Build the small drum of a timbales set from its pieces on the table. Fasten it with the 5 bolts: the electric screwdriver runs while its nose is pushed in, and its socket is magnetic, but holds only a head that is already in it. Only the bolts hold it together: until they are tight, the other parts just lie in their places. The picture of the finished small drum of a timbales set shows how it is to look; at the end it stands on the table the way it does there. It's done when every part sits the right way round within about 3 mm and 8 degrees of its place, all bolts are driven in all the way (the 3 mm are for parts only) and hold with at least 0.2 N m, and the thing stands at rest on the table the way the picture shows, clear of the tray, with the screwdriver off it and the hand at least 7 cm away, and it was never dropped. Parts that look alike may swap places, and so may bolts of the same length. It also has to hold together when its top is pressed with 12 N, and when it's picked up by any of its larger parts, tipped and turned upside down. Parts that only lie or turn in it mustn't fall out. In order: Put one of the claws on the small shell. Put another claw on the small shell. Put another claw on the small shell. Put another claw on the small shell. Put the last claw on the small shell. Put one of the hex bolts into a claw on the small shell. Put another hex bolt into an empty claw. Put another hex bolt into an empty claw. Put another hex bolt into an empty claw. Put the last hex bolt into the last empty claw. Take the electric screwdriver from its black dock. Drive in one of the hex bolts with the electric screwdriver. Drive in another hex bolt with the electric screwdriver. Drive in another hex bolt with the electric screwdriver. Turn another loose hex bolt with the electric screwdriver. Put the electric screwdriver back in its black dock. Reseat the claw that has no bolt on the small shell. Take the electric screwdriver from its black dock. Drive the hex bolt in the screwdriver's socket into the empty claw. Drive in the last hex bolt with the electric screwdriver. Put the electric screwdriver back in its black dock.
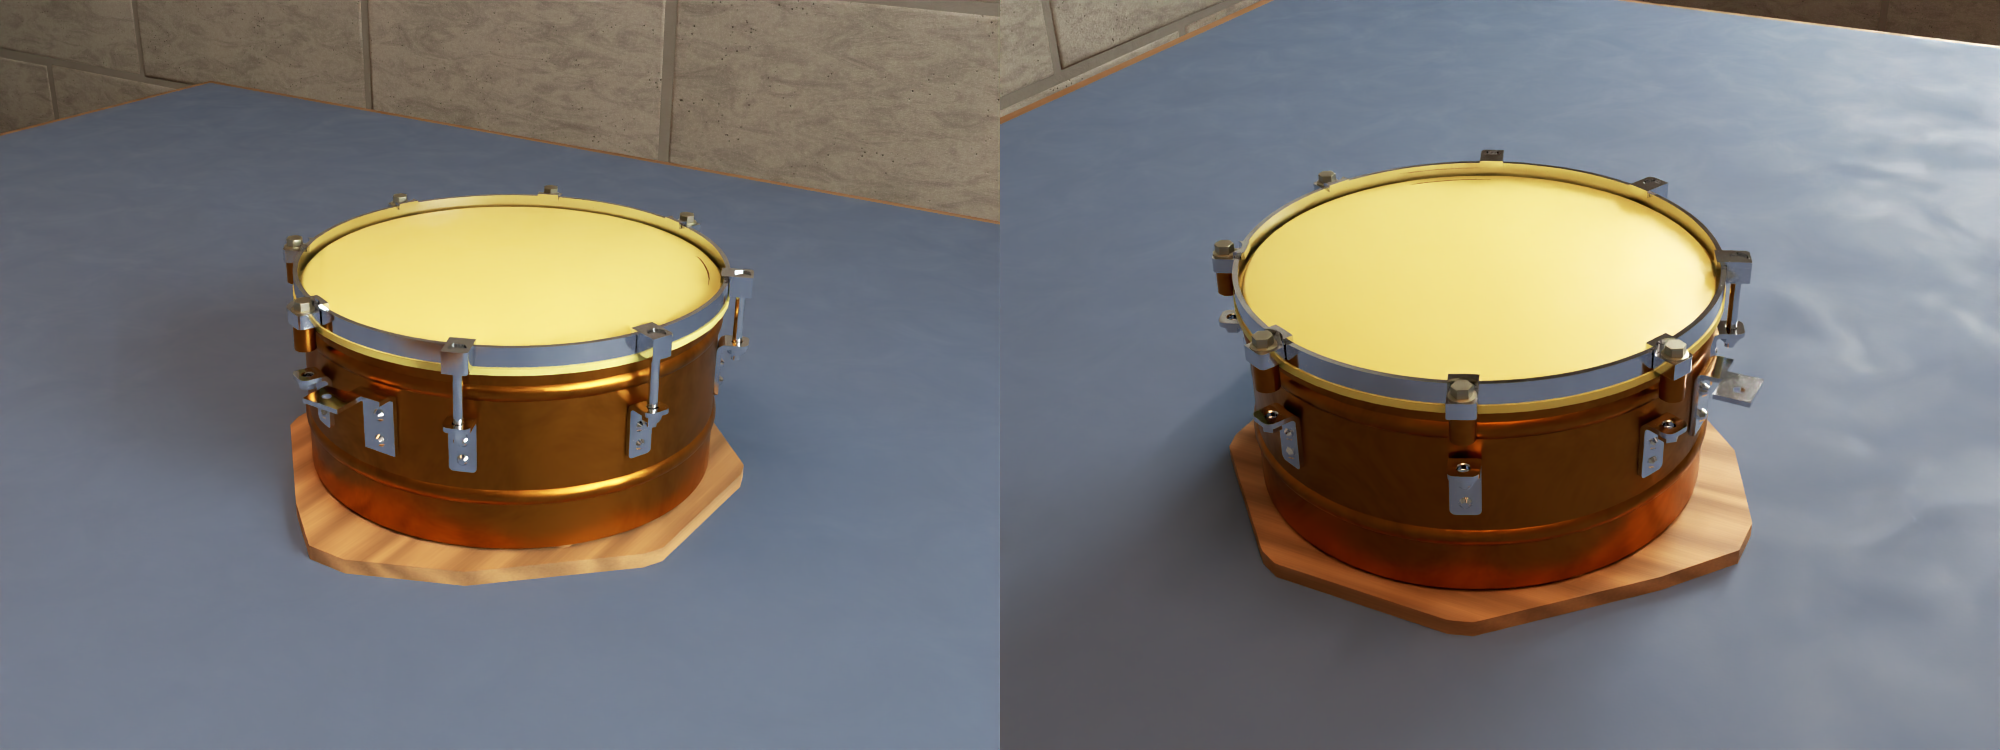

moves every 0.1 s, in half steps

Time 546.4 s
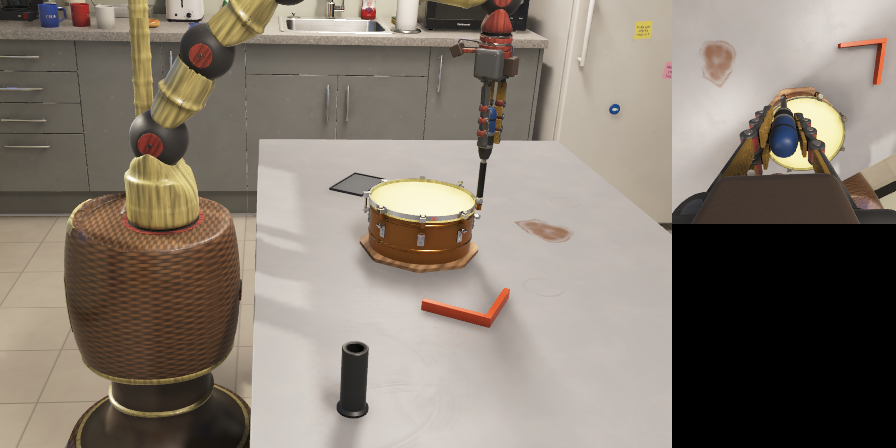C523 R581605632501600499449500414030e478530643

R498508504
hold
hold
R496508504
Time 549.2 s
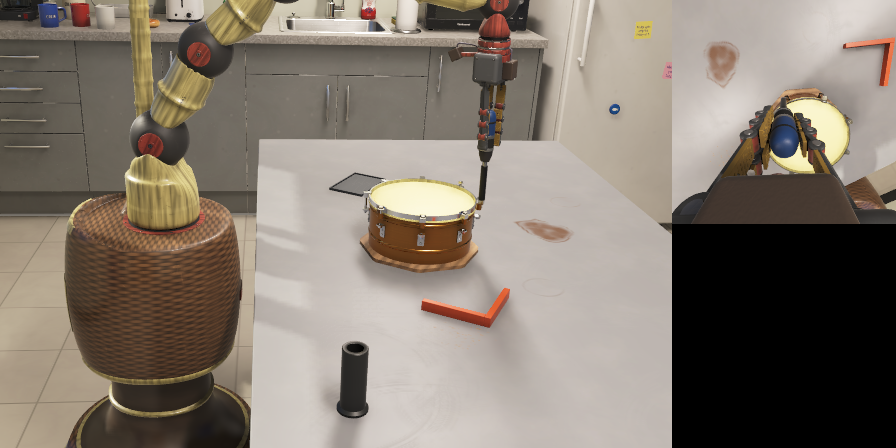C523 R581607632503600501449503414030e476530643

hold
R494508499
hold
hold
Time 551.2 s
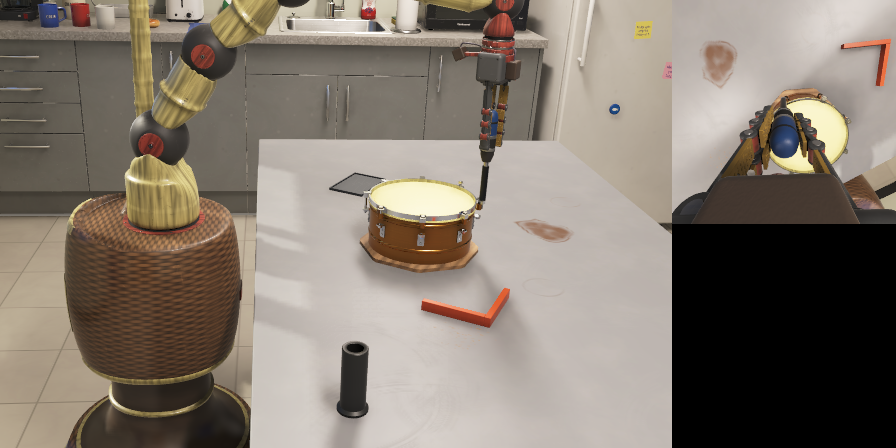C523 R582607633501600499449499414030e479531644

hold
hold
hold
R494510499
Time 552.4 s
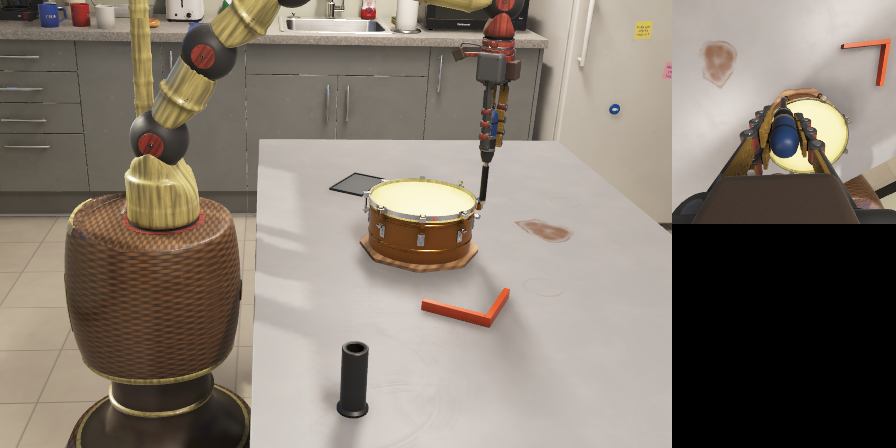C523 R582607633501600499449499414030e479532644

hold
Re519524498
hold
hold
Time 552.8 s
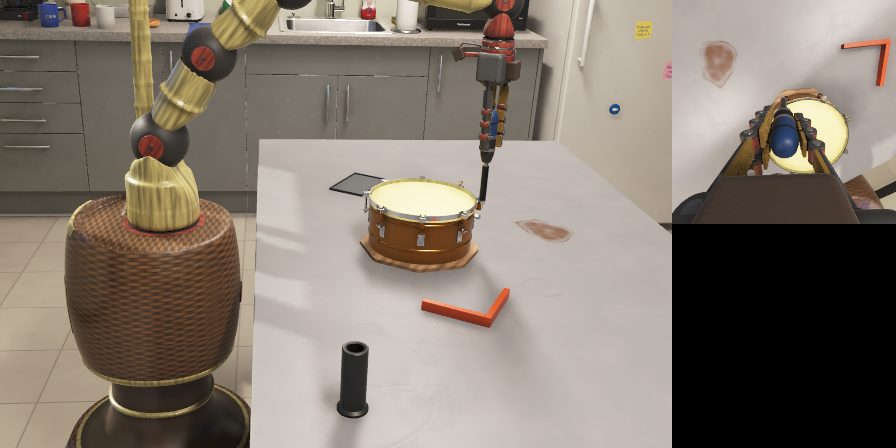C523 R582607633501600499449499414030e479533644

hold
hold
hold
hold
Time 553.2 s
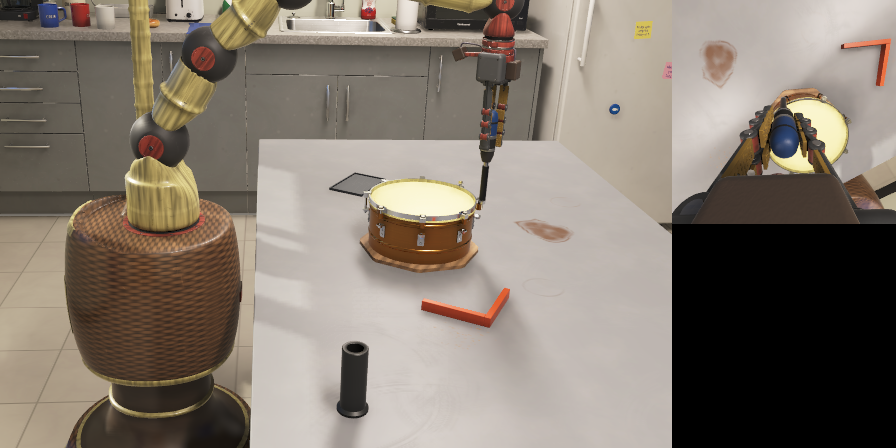C523 R582607633501600499449499414030e479533644

hold
hold
hold
hold
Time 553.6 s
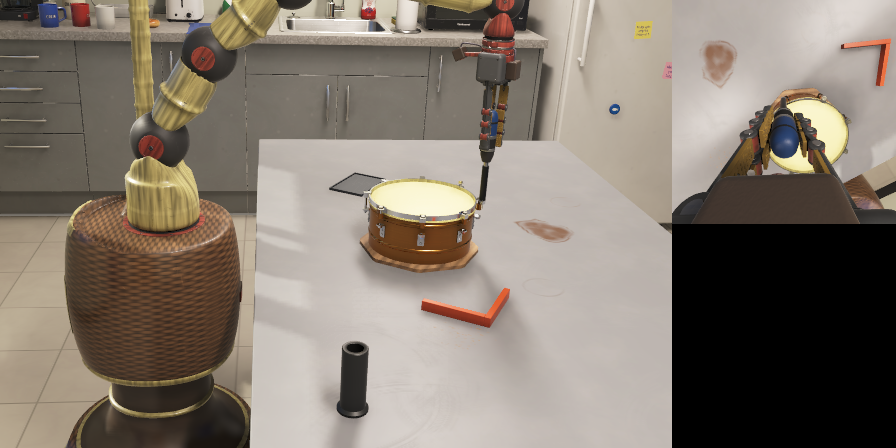C523 R582607633501600499449499414030e479533644

hold
hold
hold
hold
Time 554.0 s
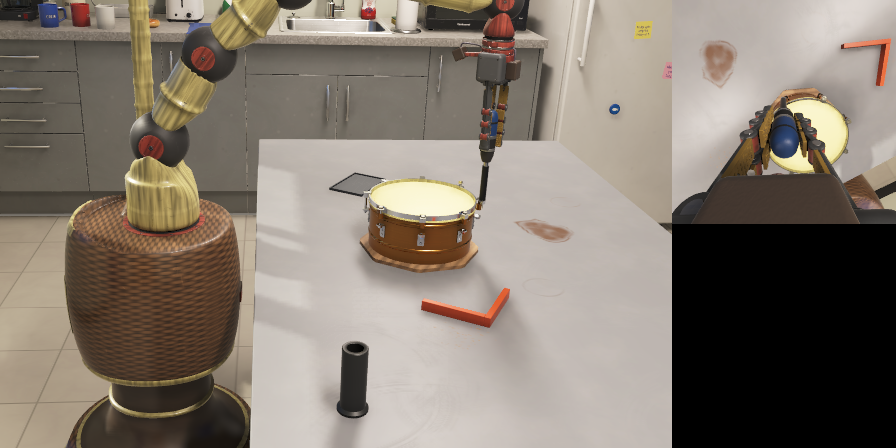C523 R582607633500600499449499414030e479533644

hold
hold
hold
hold
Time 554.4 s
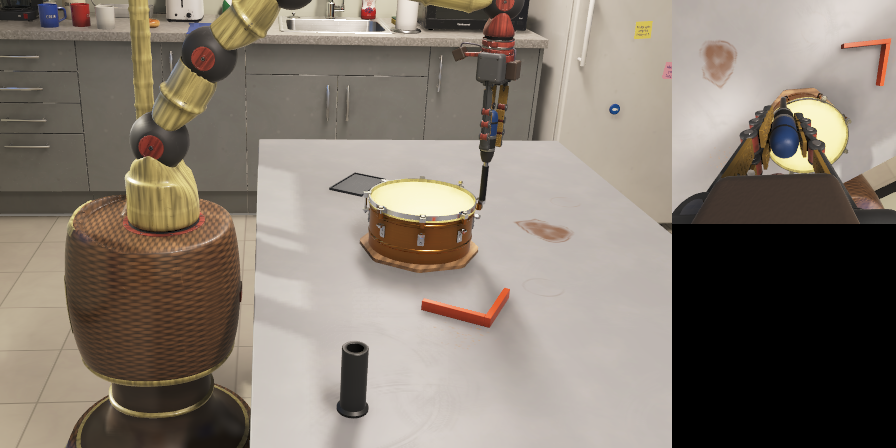C523 R582607633500600499449499414030e479533644

hold
hold
hold
hold
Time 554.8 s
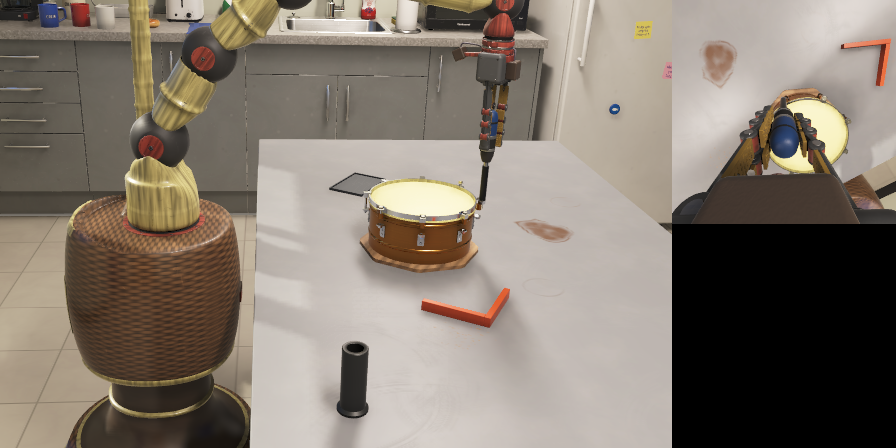C523 R582607633500600499449499414030e479533644

hold
hold
hold
hold
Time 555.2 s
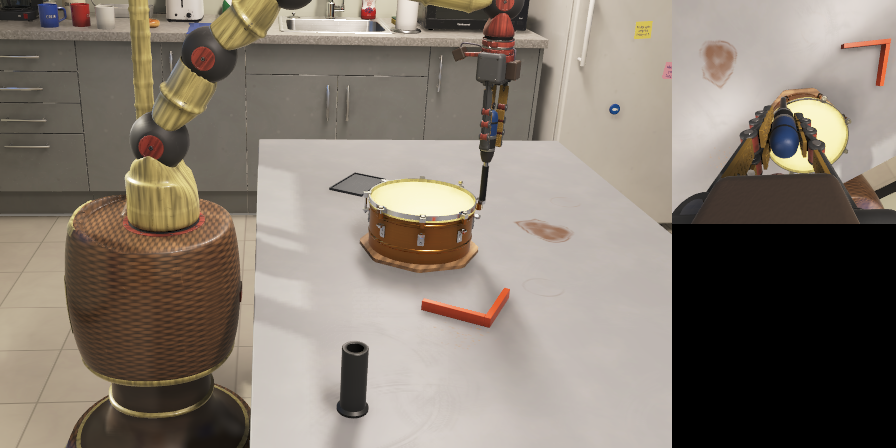C523 R582607633500600499449499414030e479533644

hold
hold
hold
hold
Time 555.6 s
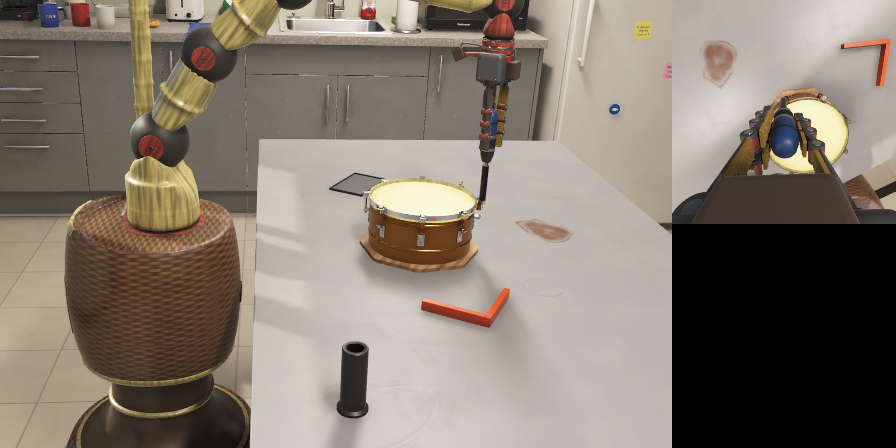C523 R582607633500600499449499414030e479533644

hold
hold
hold
hold
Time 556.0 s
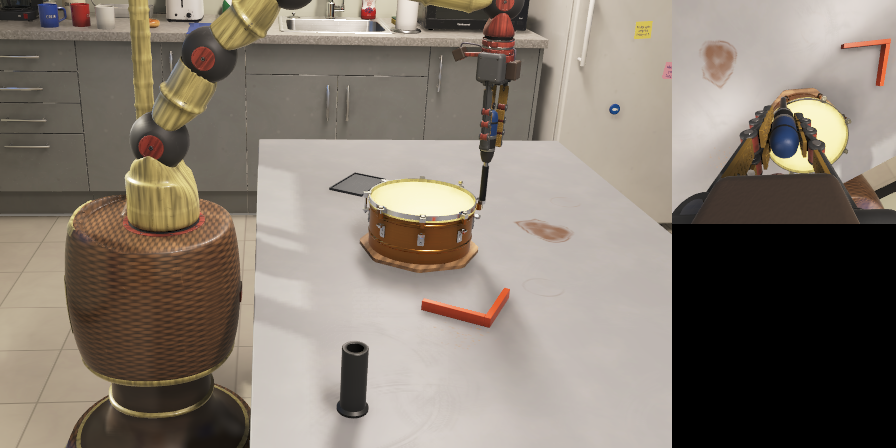C523 R582607633500600499449499414030e479533644

hold
hold
hold
hold
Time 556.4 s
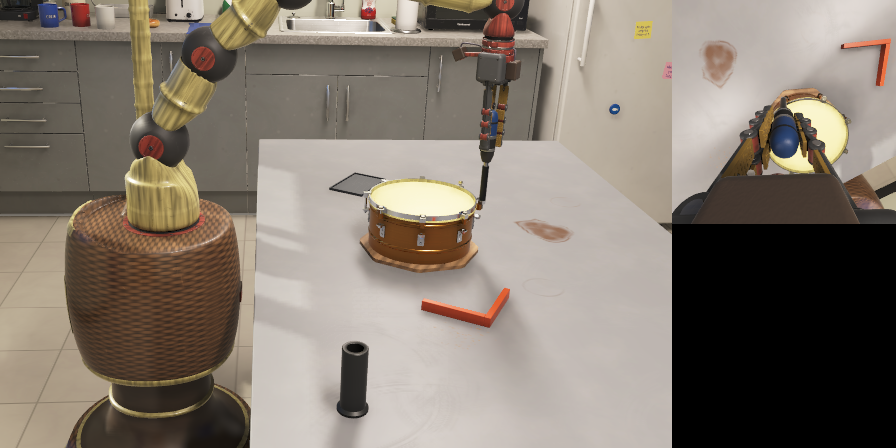C523 R582607633500600499449499414030e479533644

hold
hold
hold
hold
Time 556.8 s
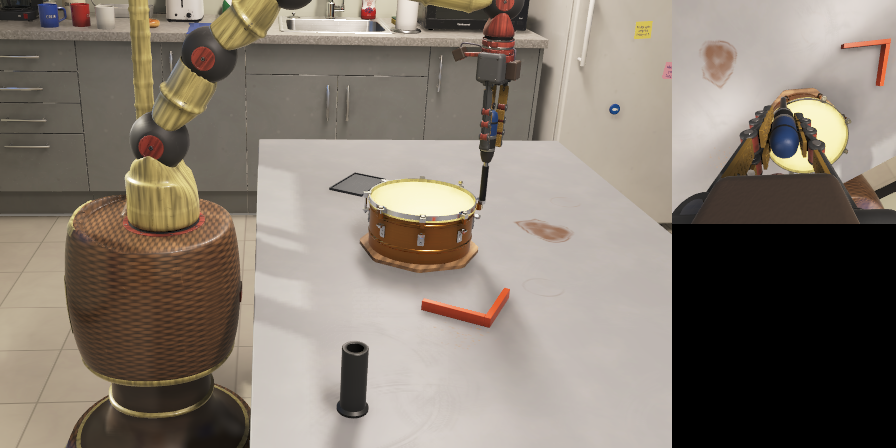C523 R582607633500600499449499414030e479533644

hold
hold
hold
hold
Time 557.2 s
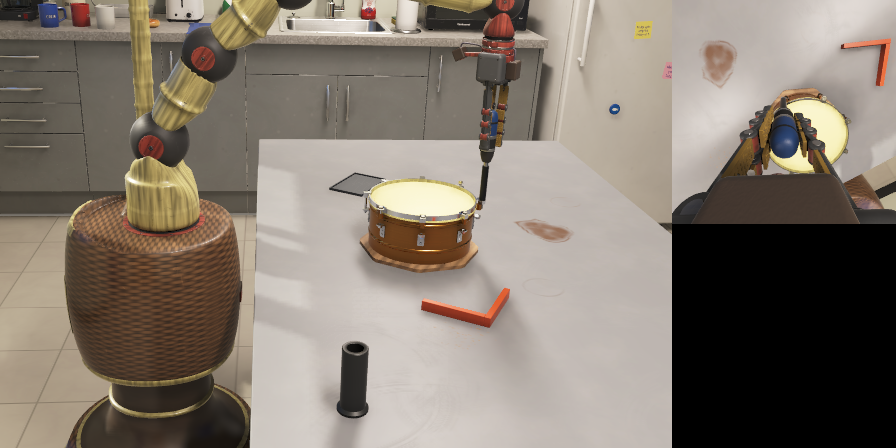C523 R582607633500600499449499414030e479533644

hold
hold
hold
hold
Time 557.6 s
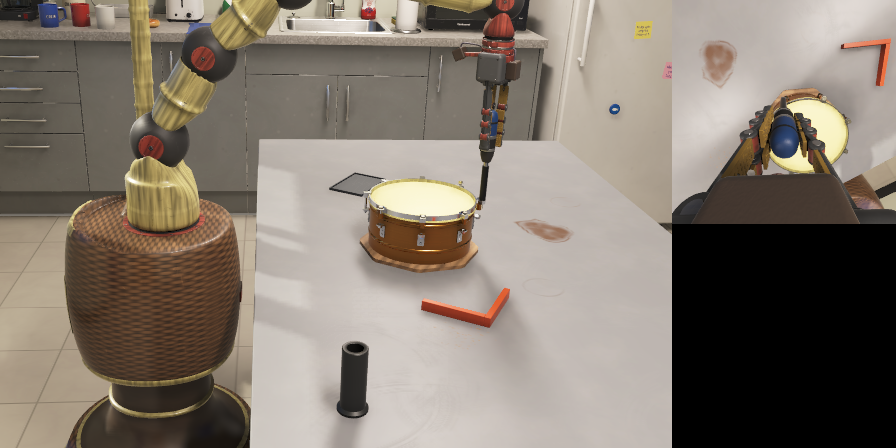C523 R582607633500600499449499414030e479533644

hold
hold
hold
hold
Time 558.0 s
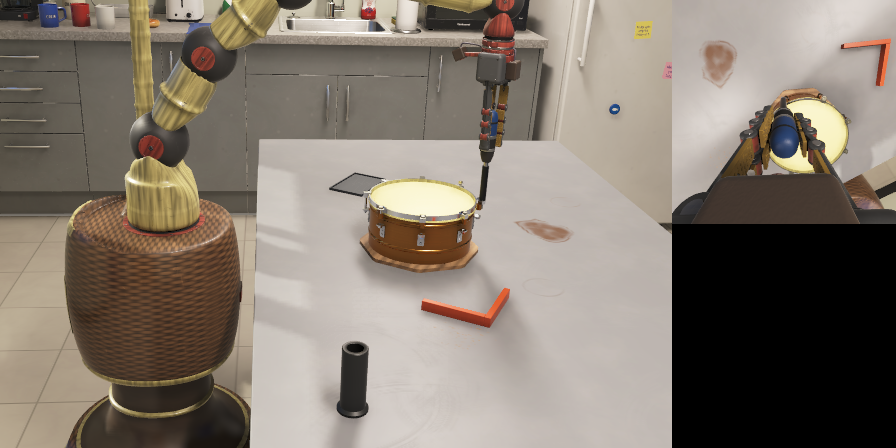C523 R582607633500600499449499414030e479533644

hold
hold
hold
hold
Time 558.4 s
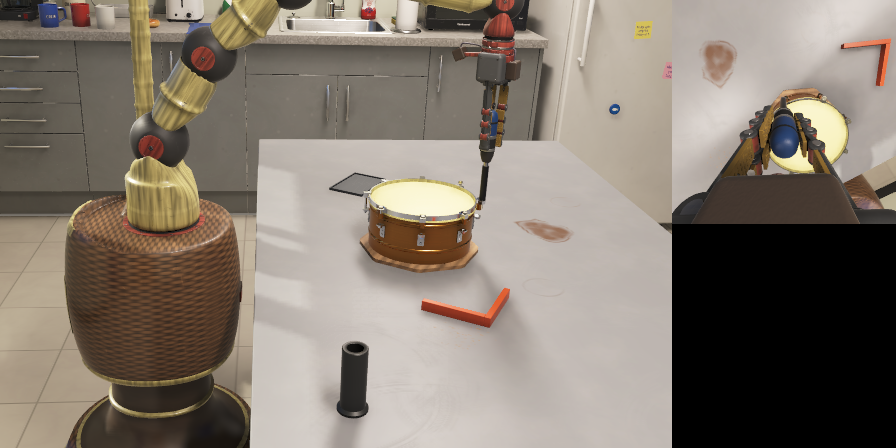C523 R582607633500600499449499414030e479533644

hold
hold
hold
hold
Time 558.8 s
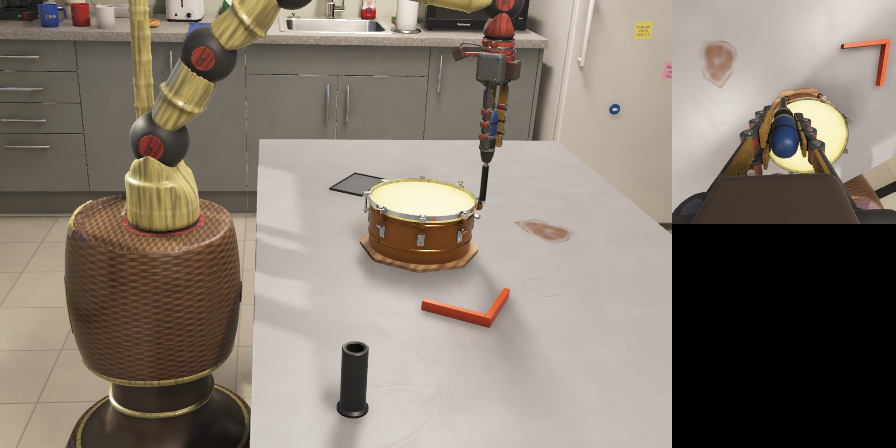C523 R582607633500600499449499414030e479533644

hold
hold
hold
hold
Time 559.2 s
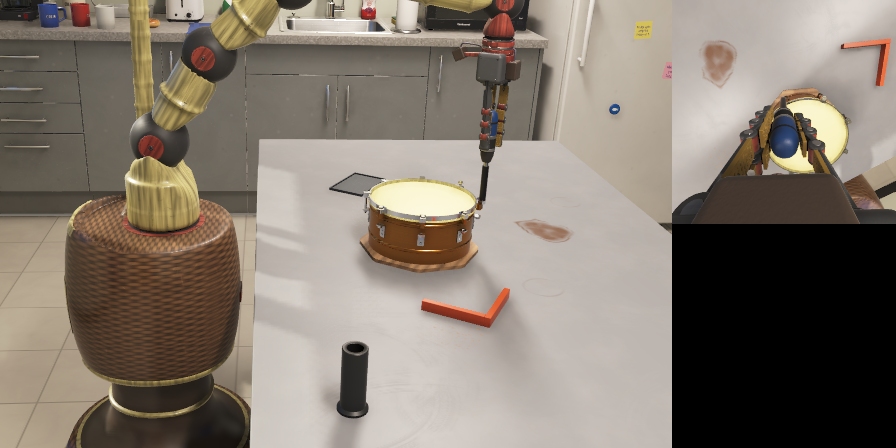C523 R582607633500600499449499414030e479533644

hold
hold
hold
hold
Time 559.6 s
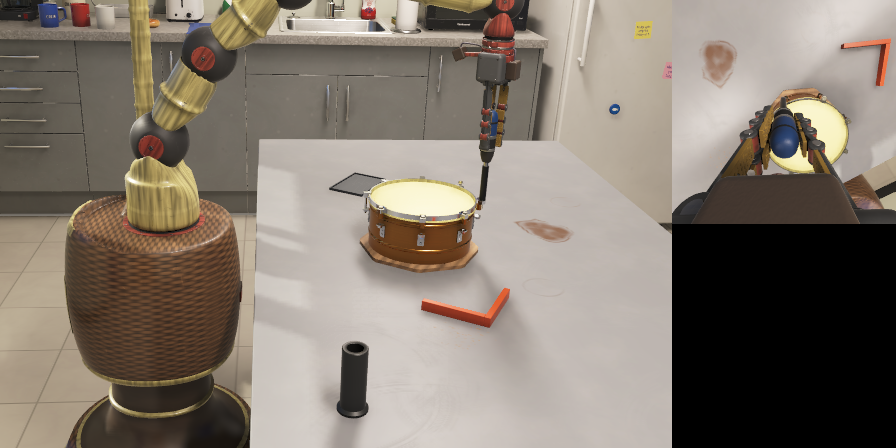C523 R582607633500600499449499414030e479533644

hold
hold
hold
hold
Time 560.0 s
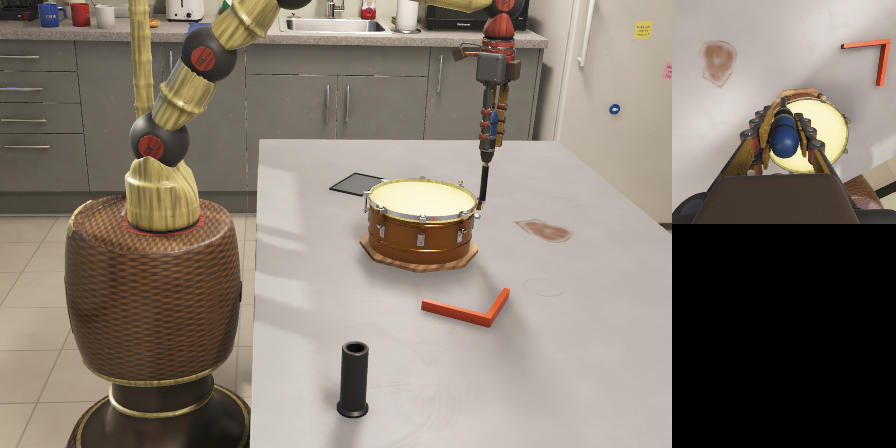C523 R582607633500600499449499414030e479533644

hold
hold
hold
hold
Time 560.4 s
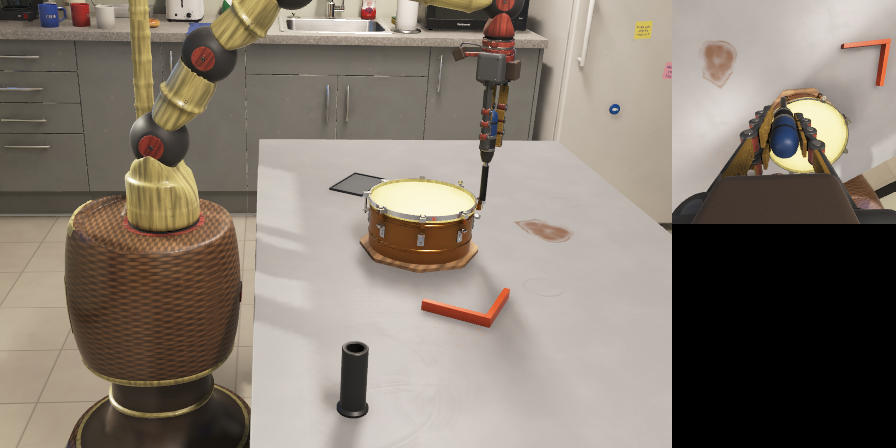C523 R582607633500600499449499414030e479533644

hold
hold
hold
hold
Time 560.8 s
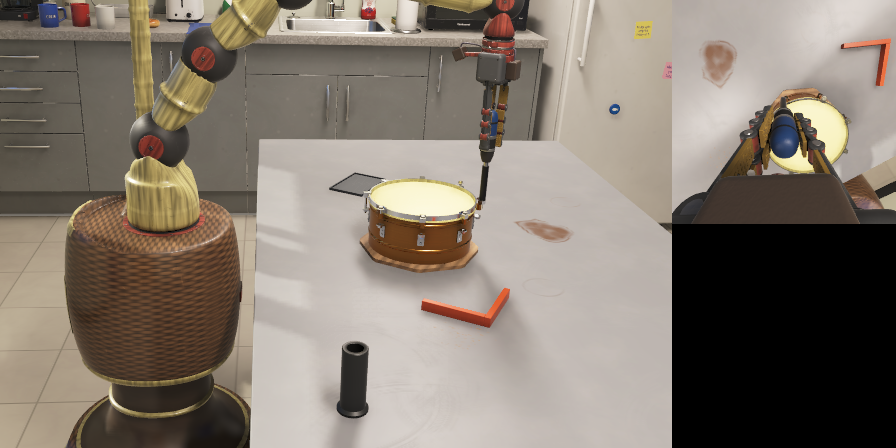C523 R582607633500600499449499414030e479533644

hold
hold
hold
hold
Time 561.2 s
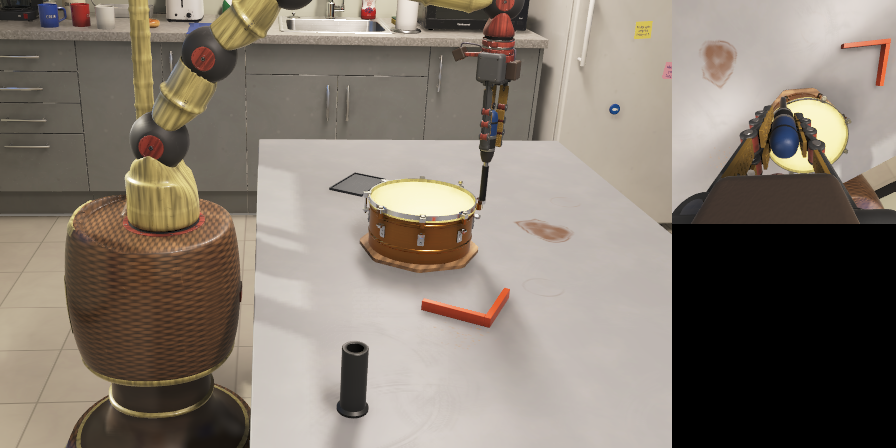C523 R582607633500600499449499414030e479533644

hold
hold
hold
hold
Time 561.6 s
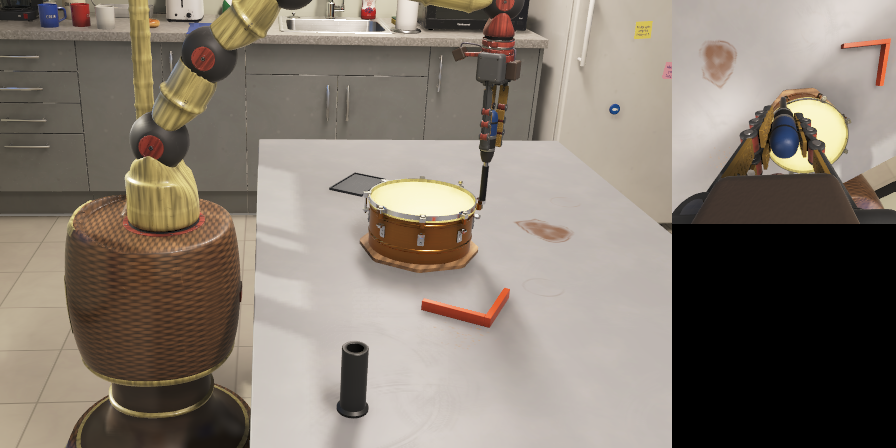C523 R582607633500600499449499414030e479533644

hold
hold
hold
hold
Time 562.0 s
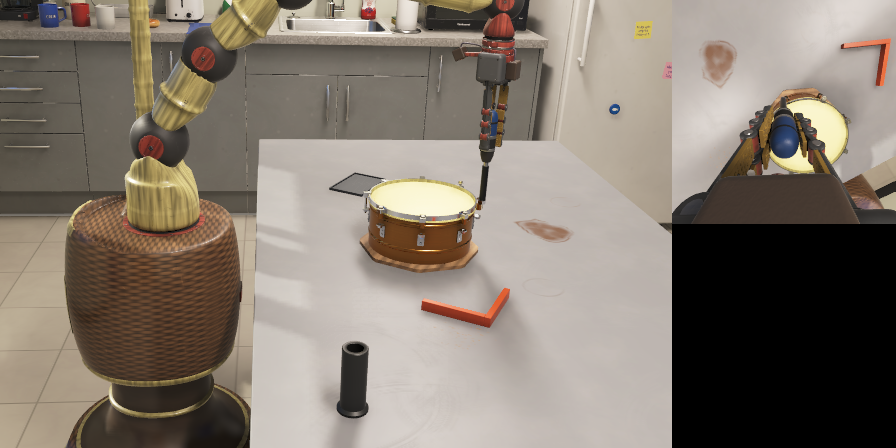C523 R582607633500600499449499414030e479533644

hold
hold
hold
hold
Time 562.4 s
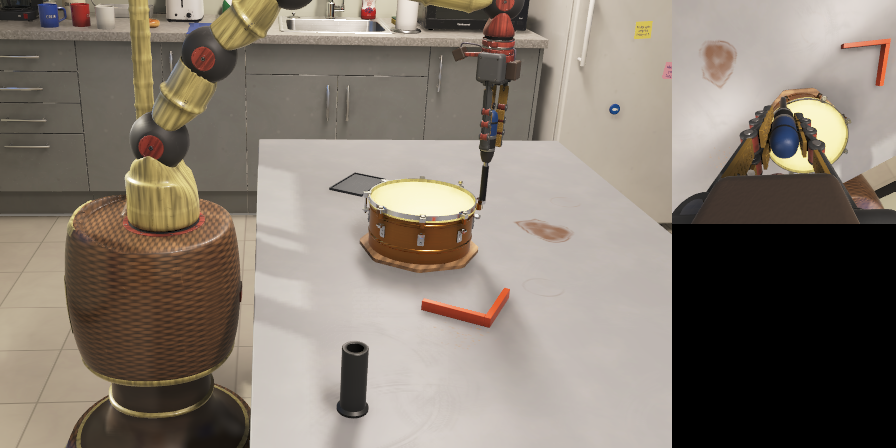C523 R582607633500600499449499414030e479533644

hold
hold
hold
hold
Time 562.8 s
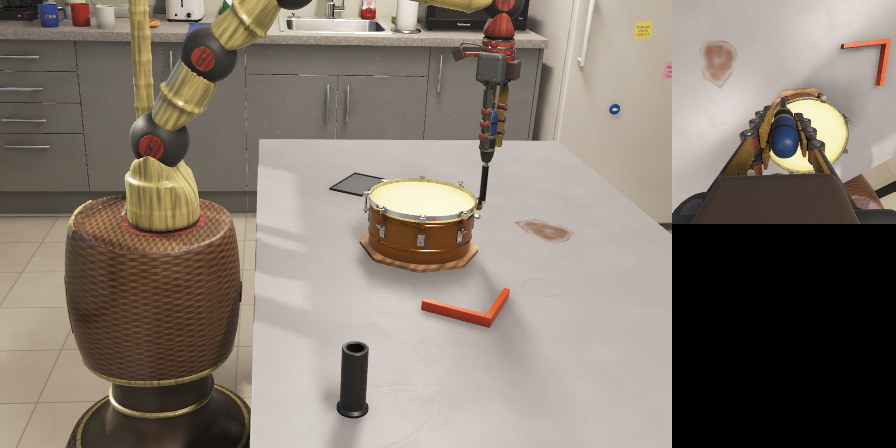C523 R582607633500600499449499414030e479533644

hold
hold
hold
hold
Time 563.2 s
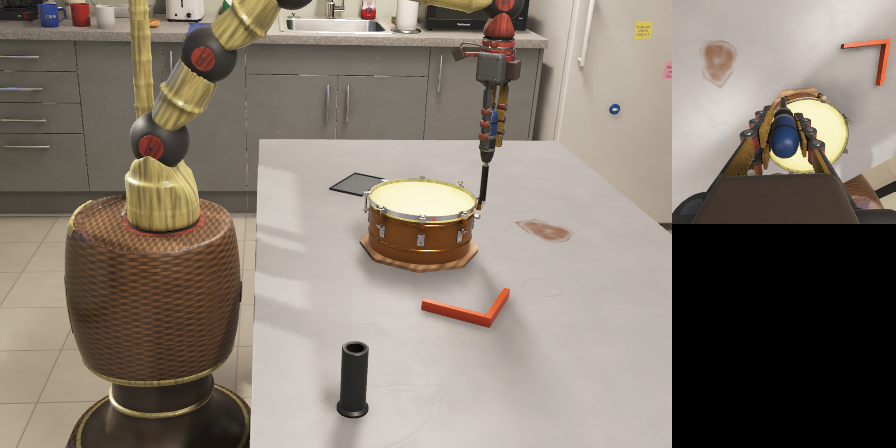C523 R582607633500600499449499414030e479533644

hold
hold
hold
hold
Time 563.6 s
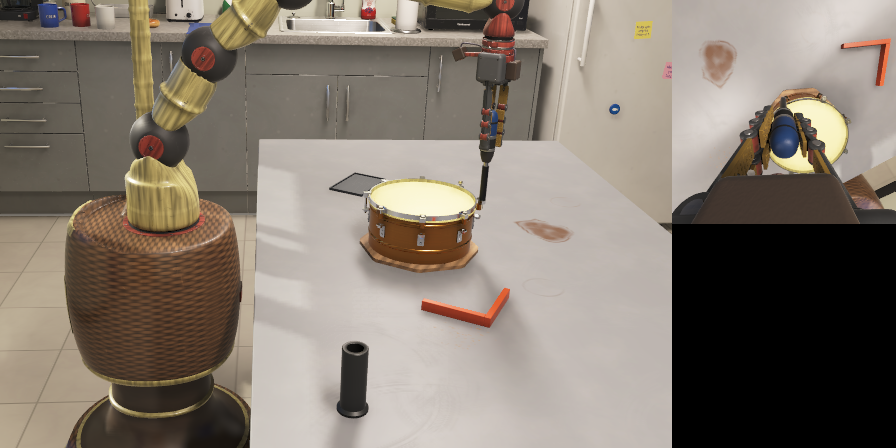C523 R582607633500600499449499414030e479533644

hold
hold
hold
hold
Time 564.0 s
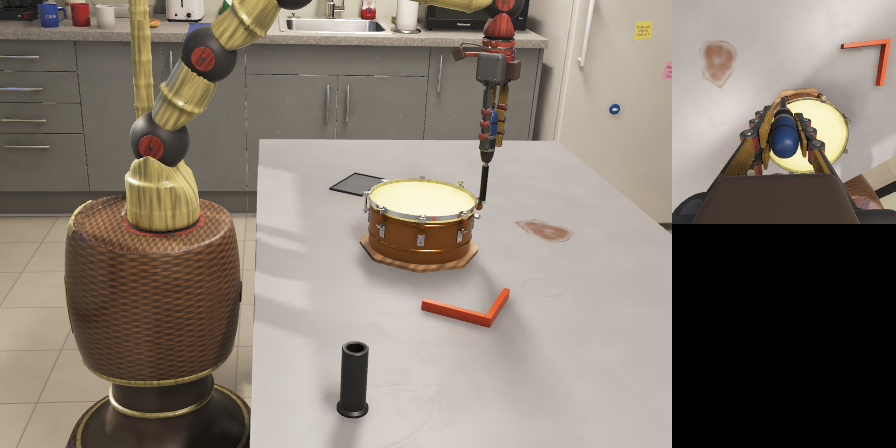C523 R582607633500600499449499414030e479533644

hold
hold
hold
hold
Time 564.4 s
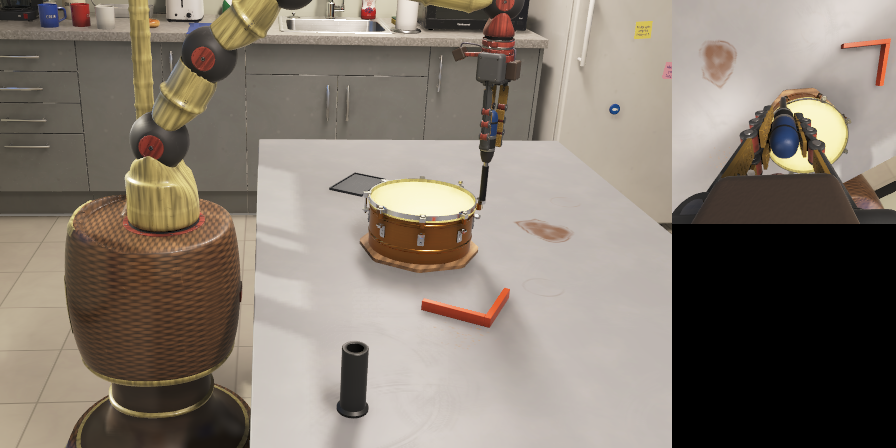C523 R582607633500600499449499414030e479533644

hold
hold
hold
hold
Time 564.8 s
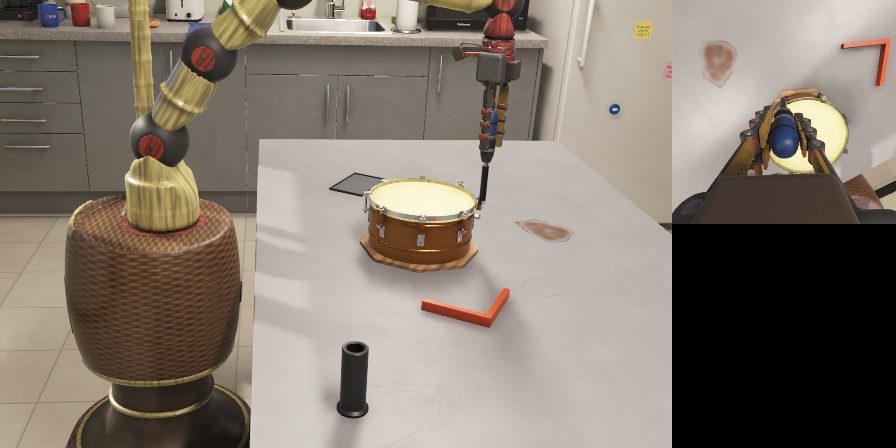C523 R582607633500600499449499414030e479533644

hold
hold
hold
hold
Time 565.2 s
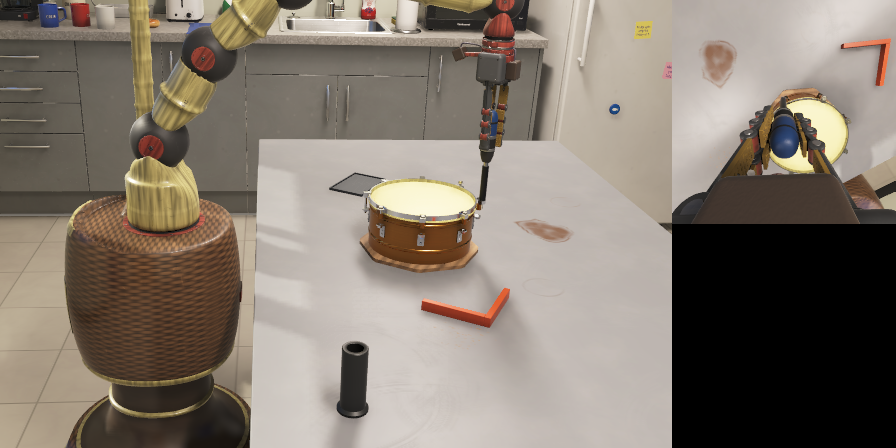C523 R582607633500600499449499414030e479533644

hold
hold
hold
hold
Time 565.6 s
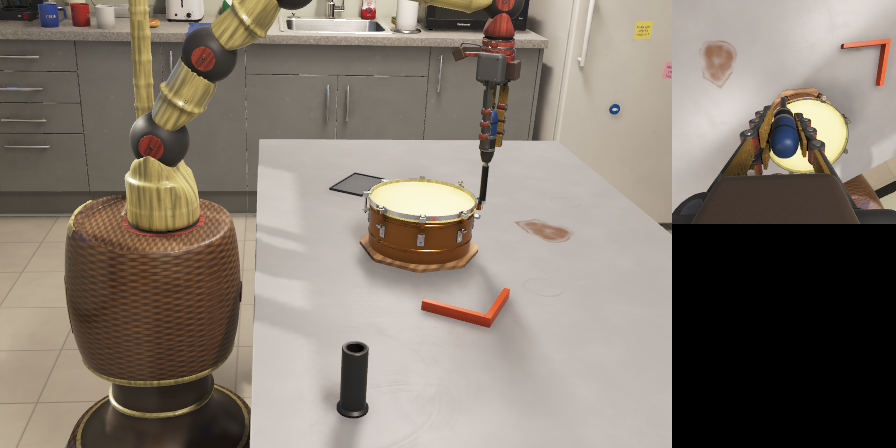C523 R582607633500600499449499414030e479533644

R495508497501500503500
R495506497502502501500
R495504497
R496504500
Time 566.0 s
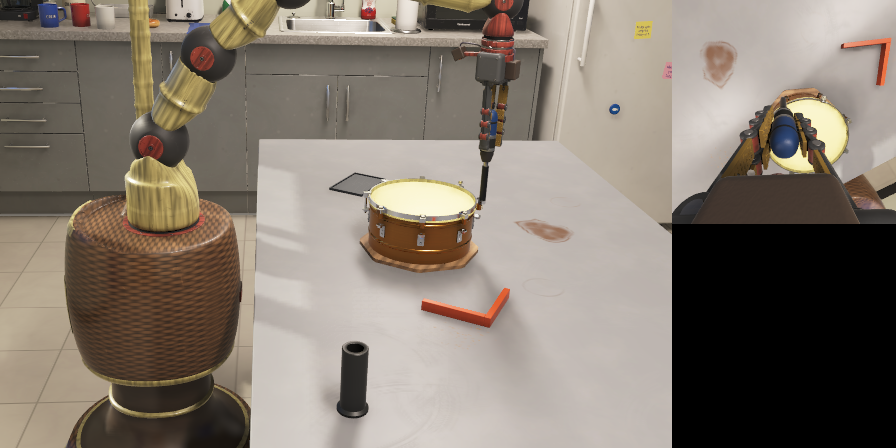C523 R582607633501600499448500414030e478532643

R496502500501500503500
R496502500
R494500499
R494500499
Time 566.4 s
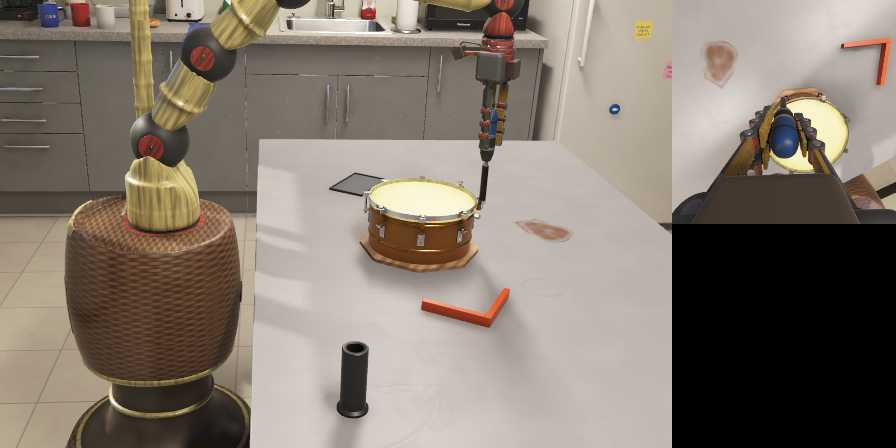C523 R582606633501600500449500414030e478532643

R496498500
R496498498
hold
hold
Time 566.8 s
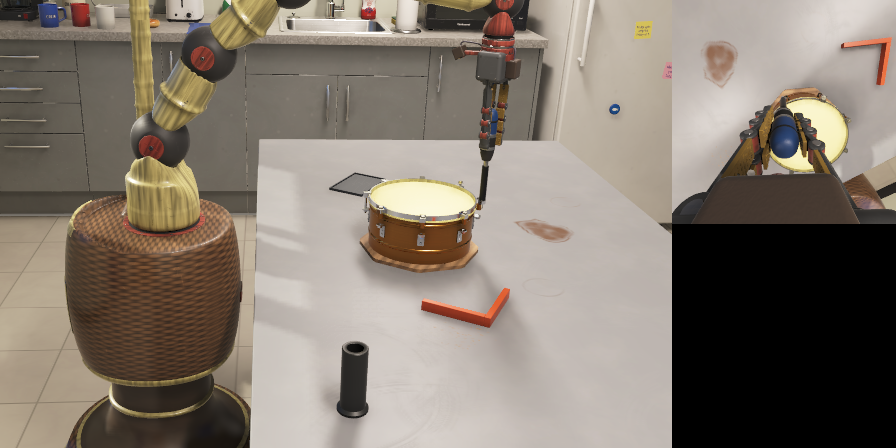C523 R582606632501600500449500414030e478532643

hold
hold
hold
hold
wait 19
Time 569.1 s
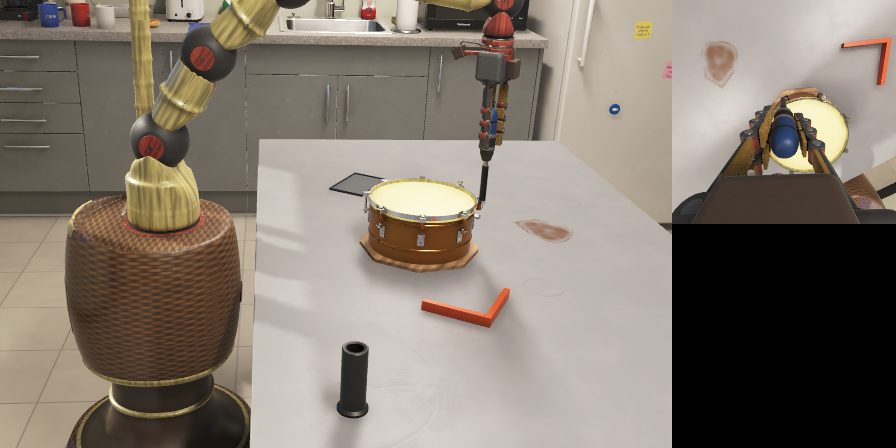C523 R582606632501600500449501414030e478532643

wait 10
R498496499
R500496500
hold
R499498502
